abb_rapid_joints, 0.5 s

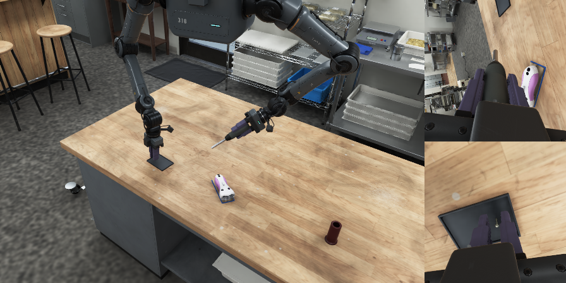R joints -16 35 -51 88 -8 -50 91, 149 -220 33, 5 -2 -100, -44 -90 0, 17. L joints -23 61 -83 107 37 15 -82, 55 160 219, 50 -69 -52, -24 47 -85, 32. Torso joints 694. Base. Camera 1247 514 1077, -75 -29 -59, -38 93 2
T_ROB_R: MoveAbsJ [-15.8,35.4,-50.5,88.4,-7.9,-50.2,90.8], vmax, fine, tool0;
T_ROB_R: g_MoveTo 17.4;
T_ROB_L: MoveAbsJ [-23.1,60.7,-82.8,106.8,37.4,14.8,-82.2], vmax, fine, tool0;
T_ROB_L: g_MoveTo 31.8;
Set_torso [693.7];
Set_base [0.0,0.0,0.0];

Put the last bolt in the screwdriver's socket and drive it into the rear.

T_ROB_R: MoveAbsJ [-15.1,34.0,-50.6,85.7,-7.6,-48.9,90.5], vmax, fine, tool0;
T_ROB_R: g_MoveTo 7.5;
T_ROB_L: MoveAbsJ [-23.1,60.8,-82.8,106.8,37.4,14.9,-82.1], vmax, fine, tool0;
T_ROB_L: g_MoveTo 21.1;
